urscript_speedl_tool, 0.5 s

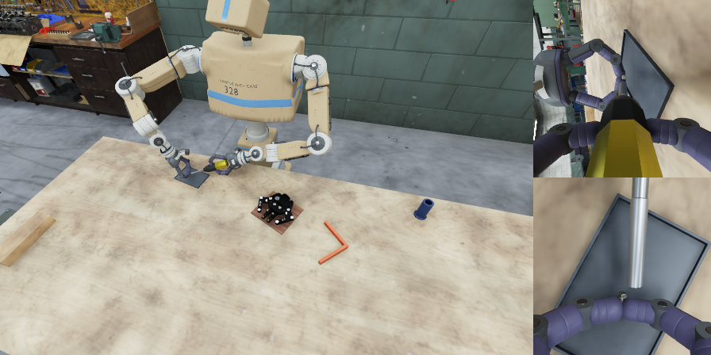R -417 897 866, 35 94 -1, -3 0 -100, 0, tips 0 -7 129, 0 6 130. L -294 845 855, -94 34 2, 34 94 -1, 28, tips 0 23 130, 0 -21 130. Base. Camera 916, -3 73 68, 100 5 0

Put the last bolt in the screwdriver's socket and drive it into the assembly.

speedl(in_tool([0.000, 0.000, -0.003, 0.00, 0.00, 0.00]), a=5) # right
rq_move(255) # right
set_thumb([0.000, 0.000, 0.000]) # right
set_index([0.000, 0.000, 0.000]) # right
speedl(in_tool([0.017, 0.002, 0.011, 0.00, 0.00, 0.00]), a=5) # left
rq_move(229) # left
set_thumb([0.000, 0.000, 0.000]) # left
set_index([0.000, 0.000, 0.000]) # left
set_base([0.000, 0.000, 0.000])
